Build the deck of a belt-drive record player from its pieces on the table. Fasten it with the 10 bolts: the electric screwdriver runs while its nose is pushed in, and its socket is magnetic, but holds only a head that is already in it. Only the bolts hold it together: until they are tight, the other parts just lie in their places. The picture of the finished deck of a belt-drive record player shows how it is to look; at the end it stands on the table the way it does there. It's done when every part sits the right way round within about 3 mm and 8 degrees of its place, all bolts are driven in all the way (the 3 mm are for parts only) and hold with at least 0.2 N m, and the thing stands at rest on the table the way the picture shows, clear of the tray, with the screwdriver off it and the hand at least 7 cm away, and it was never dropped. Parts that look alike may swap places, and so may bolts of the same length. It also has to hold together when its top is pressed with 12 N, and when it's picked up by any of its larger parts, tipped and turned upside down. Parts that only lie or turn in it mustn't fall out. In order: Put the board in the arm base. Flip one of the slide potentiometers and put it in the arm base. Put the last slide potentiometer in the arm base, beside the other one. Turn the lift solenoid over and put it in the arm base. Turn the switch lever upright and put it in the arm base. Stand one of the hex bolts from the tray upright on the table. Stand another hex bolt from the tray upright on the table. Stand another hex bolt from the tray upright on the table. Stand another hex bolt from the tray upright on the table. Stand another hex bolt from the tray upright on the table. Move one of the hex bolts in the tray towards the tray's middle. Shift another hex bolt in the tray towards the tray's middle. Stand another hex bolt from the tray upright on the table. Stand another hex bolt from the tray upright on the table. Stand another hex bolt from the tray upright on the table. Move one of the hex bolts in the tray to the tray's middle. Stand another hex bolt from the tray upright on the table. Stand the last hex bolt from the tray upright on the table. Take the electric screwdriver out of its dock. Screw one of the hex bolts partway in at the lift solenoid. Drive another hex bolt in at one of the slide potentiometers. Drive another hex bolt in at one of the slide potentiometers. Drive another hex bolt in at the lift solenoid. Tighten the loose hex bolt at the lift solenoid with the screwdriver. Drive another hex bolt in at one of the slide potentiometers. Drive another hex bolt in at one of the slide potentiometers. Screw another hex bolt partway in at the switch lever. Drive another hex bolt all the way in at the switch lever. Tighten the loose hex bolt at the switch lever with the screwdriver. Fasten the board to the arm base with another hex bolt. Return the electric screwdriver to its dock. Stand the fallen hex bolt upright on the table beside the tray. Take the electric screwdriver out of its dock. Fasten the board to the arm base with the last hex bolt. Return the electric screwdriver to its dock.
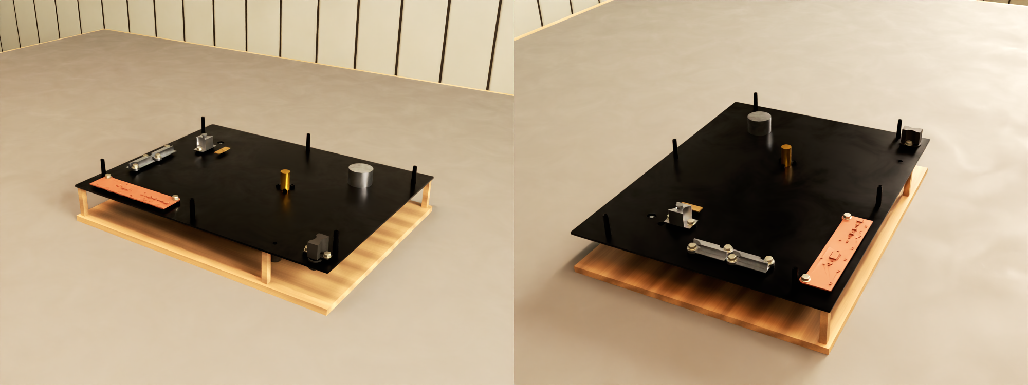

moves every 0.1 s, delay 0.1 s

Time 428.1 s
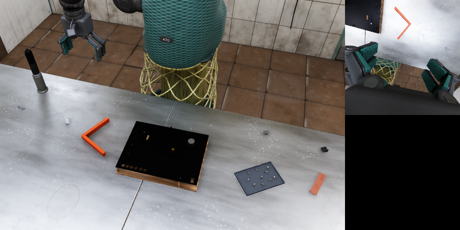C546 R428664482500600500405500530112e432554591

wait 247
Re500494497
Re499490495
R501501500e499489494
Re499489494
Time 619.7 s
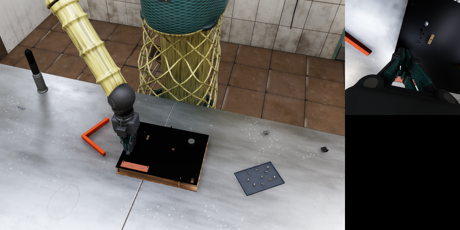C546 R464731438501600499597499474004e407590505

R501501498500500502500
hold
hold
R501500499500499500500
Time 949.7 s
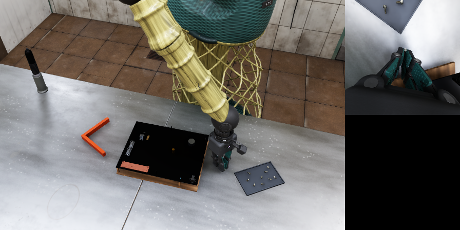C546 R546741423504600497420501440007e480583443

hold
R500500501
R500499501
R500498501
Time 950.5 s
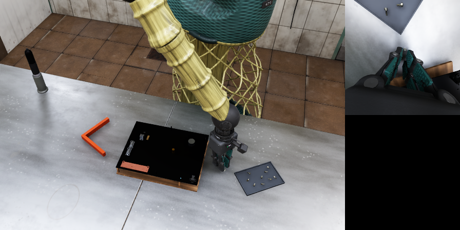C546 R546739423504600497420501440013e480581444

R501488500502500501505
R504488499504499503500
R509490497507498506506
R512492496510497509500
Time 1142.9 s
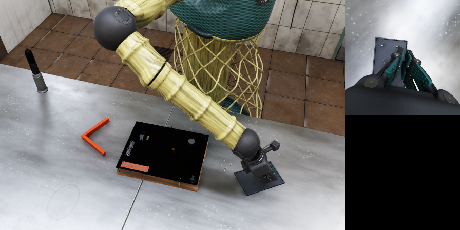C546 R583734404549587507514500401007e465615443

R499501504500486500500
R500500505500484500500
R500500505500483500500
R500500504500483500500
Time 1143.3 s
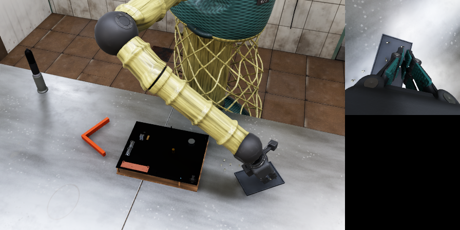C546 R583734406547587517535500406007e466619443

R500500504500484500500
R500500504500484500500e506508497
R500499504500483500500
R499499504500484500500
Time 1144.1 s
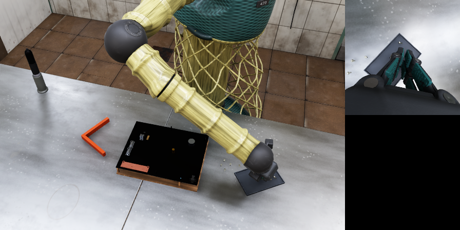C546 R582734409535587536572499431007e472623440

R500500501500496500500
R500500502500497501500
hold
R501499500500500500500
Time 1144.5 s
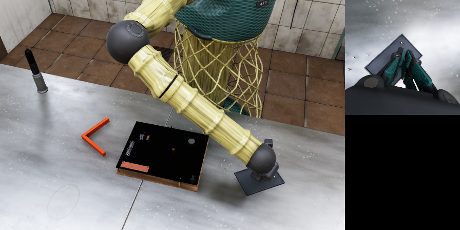C546 R582734409532587538576500435007e473623439

R500500500
hold
hold
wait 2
R501502501
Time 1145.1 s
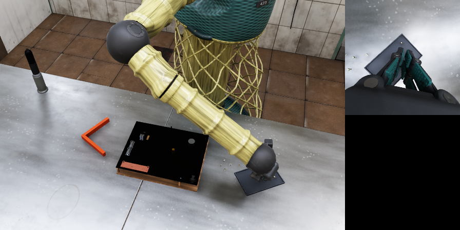C546 R582734409533587538576500435007e473623439

R501504501
R501506500
R500505500
R500505500
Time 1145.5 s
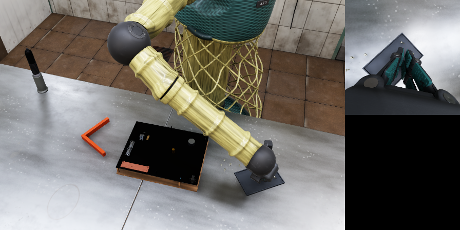C546 R582736409533587538576500435007e474624439

R500504500
R501503501
R501502501
R500502501
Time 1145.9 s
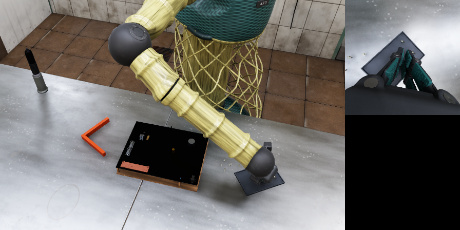C546 R582738409533587538576500435007e475625438

R500502501
R501502500
R501502500
R501502500
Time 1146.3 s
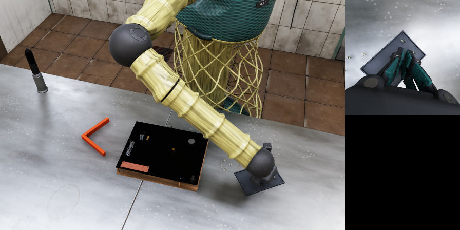C546 R582739409533587538576500435007e475625438

R500499501
R500499501
hold
hold
hold
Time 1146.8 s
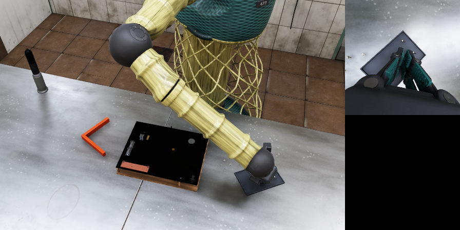C546 R582739409533587538576500435007e475625438

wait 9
R501500500500500500504
hold
R500499500
R500497500
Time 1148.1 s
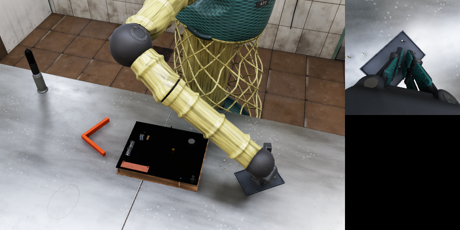C546 R582739409533587538576500435011e475625438

R501494501
R501489501
R500486500
R500488501500497500500
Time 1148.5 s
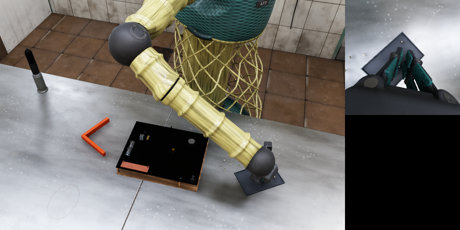C546 R582737409533587538576500435011e474624438

R501493503500493500500
R502495504500489500500
R503496505500485500500
R503496506500483500500
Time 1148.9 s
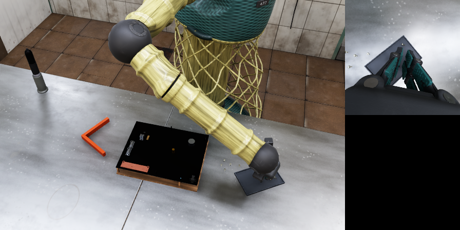C546 R582733410529587541582499443011e475622438

R503497506500482501500
R503498505500482501500e516502494
R503499505500482500500
R502499505500482500500
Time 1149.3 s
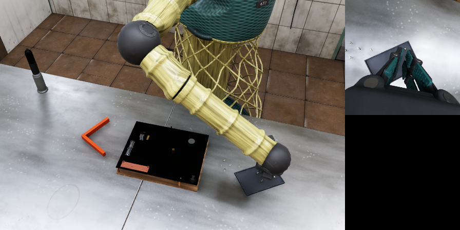C546 R583732412517587547594500466011e482622435

R503498505500482500500
R503499506500482501500
R503499506500481501500
R502499506500482500500
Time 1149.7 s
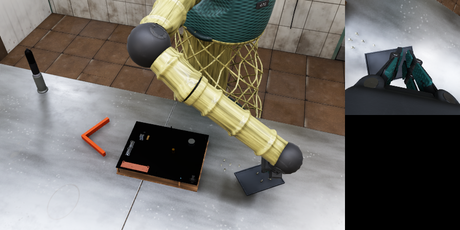C546 R584732415504587550600500492011e489622433

R502500506500482500500e515501495
R503500505500482500500
R504500505500482500500
R503501506500482501500
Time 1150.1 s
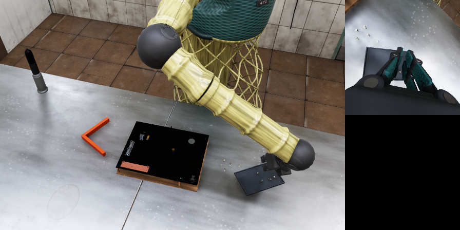C546 R585731417491587549598499519011e495621431

R502499505500482501500
R502499505500482500500e514500497
R503500505500482500500
R503501505500482500500
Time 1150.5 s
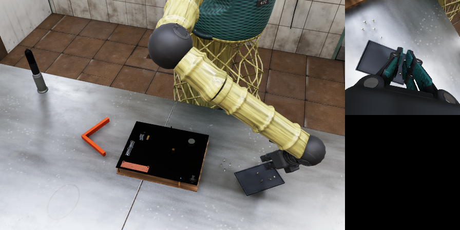C546 R586732419478587545590500544011e502620429

R503501505499482500500
R502502505500483501500
R502502505500483501500e512500498
R502502503500486500500
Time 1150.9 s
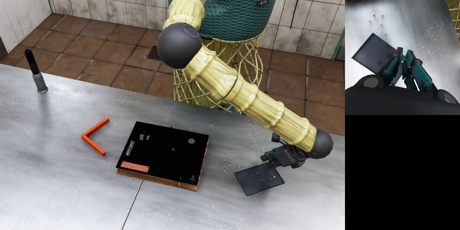C546 R587732421467587538575500566011e508619428

R502502503500490500500
R501503502500493500500
R501502502500494500500
hold
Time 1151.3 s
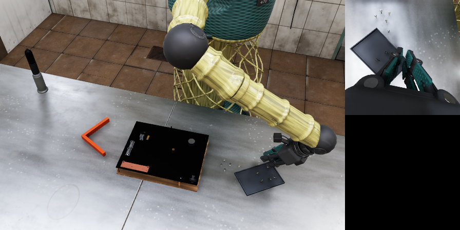C546 R587733422461586532563500578011e512619428

R500500500
hold
hold
hold
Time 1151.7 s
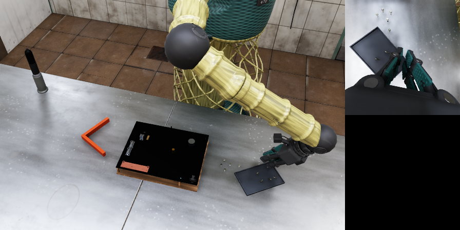C546 R587734422460586531560500580011e512619428

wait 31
R500500501
R500502502
R499503503
R498504503
R498504503
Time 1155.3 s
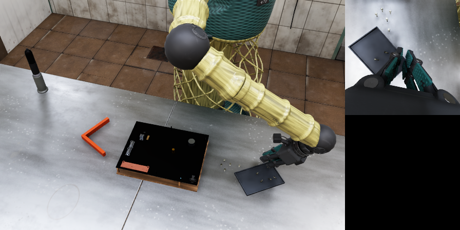C546 R587735422460586531561500580011e512619428

R497504502
R497504502
R498504502
R500505501
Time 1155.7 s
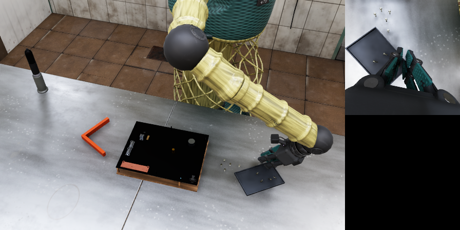C546 R586737423460586531561500580011e511620428

R500504501
R500503501
R500503500
hold
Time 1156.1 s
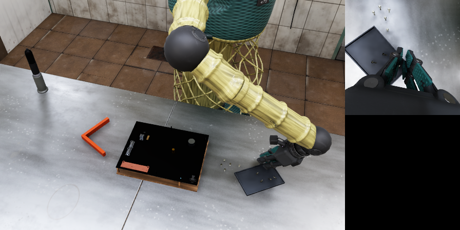C546 R586738424460586531561500580011e512621428

R501502500
R501502500
R500502501
R500500501
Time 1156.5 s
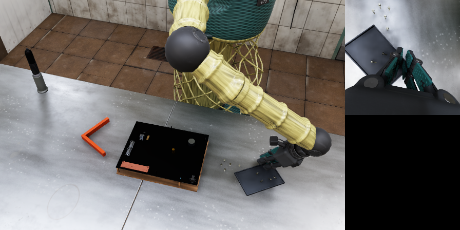C546 R586739423460586531561500580011e512621428

hold
hold
hold
hold
R500500500
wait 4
R500499500
R500499500500500500497
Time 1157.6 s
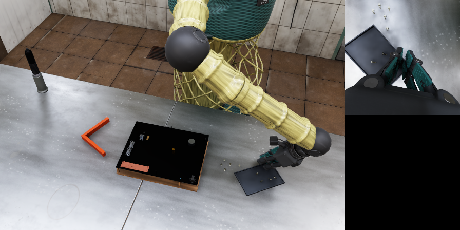C546 R586739423460586531561500580011e512621428

hold
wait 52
R500499500
R500497500
R500495500
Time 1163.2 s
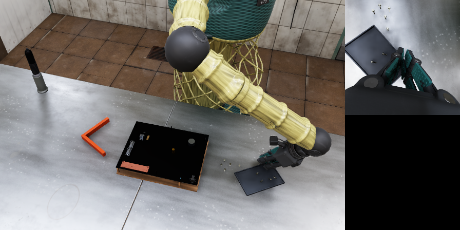C546 R586739423460586531561500580007e512621428

R500493500
R500491500
R500490500
R500492501500502500500
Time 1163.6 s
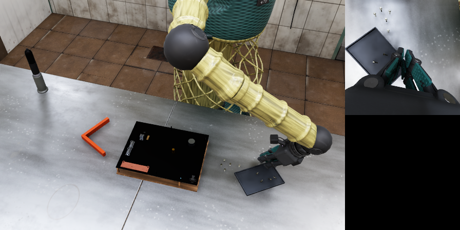C546 R586736423460586531561500580007e512619428

R500496501500505500500
R500499500500510500500
R501500499500514500500
R500500499500516501500e490506501
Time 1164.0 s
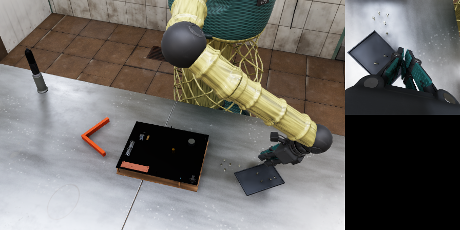C546 R586734423463587533567500575007e510618428

R500500500500517500500
R500500499500518500500
R501499499500519500500
R501499499500518500500
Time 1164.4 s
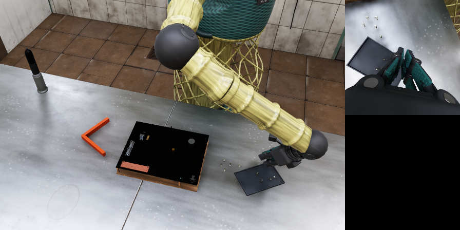C546 R586734423472586542583500556007e505620429

R501499499500518500500
R500500499500518500500e484505503
R501500499500518500500
R500500499500518500500
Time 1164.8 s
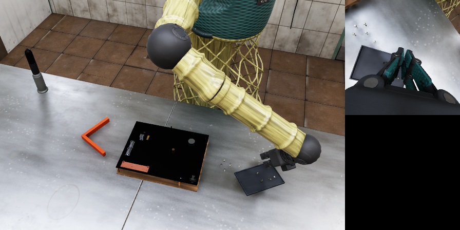C546 R586734422484586548595501531007e500621430

R501500499500518500500
R501499499500518499500
R501499499500518499500
R500500499500518500500e482503505
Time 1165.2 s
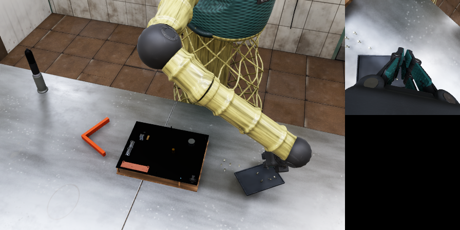C546 R586734422497586551600500505007e493621431

R500500499500518500500
R500500499500518500500
R500500499500518500500
R501499498500518500500
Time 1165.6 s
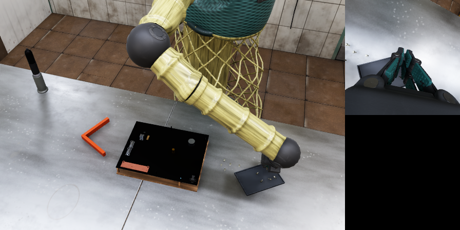C546 R586734421510586550598501478007e486622434

R501500498500518500500
R501500499500518500500e482502507
R501499499500517499500
R500498499500515499500
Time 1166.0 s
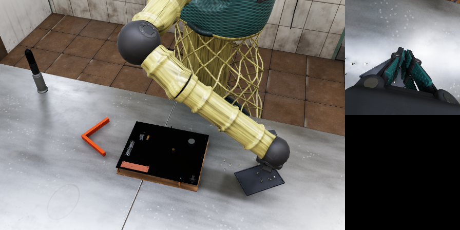C546 R587735420523586545588501453007e480622436

R500498499500512500500
R500500499500509500500
R501500500500506500500
R500500500499503500500
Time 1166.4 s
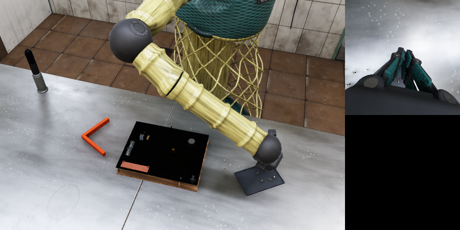C546 R587734419531586540578501437007e475621438

hold
R501499500500501500500
hold
R501499500500500500500
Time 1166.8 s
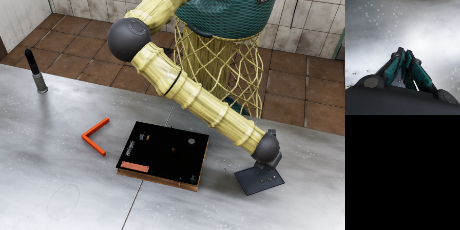C546 R587734419533586539576500435007e474621438

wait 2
R500500501
hold
R501502501
R501505500
R501506500
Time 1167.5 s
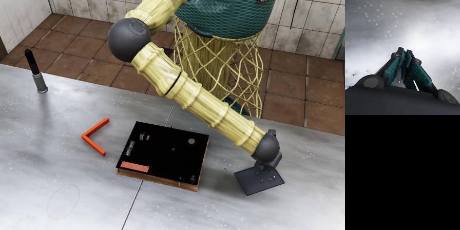C546 R587735419533586539576500435007e475621438

R500505501
R500504501
R500504501
R501504501
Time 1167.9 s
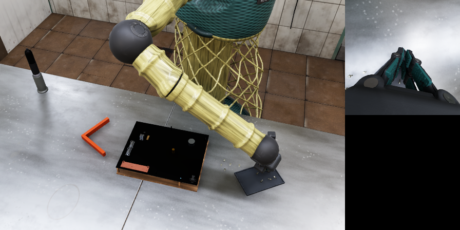C546 R587737419533586539576500435007e475622438

R500504501
R500503501
R500502500
R500501500
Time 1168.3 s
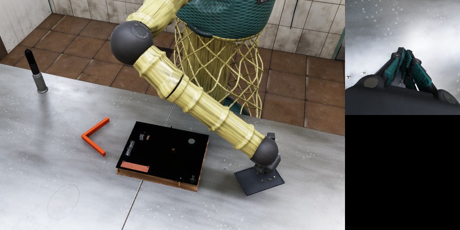C546 R587739420533586539576500435007e476623438

R501502500
R500500500
hold
hold
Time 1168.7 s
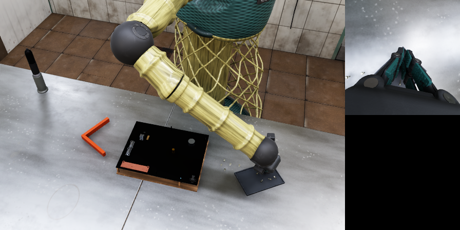C546 R587739420533586539576500435007e476623437

R501499501
hold
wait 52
R500500500500500500504
hold
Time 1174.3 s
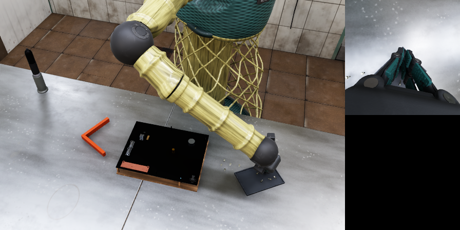C546 R587739420533586539576500435007e476623438

R501499501
hold
R500499500
R500497500
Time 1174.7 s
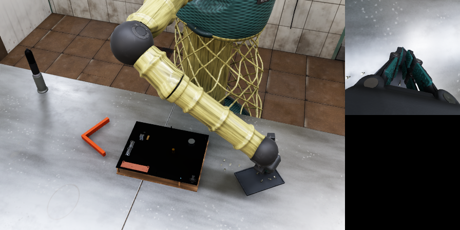C546 R587739420533586539576500435011e476623438

R500493500
R500489500
R500487501499500500505
R501489501497500502500
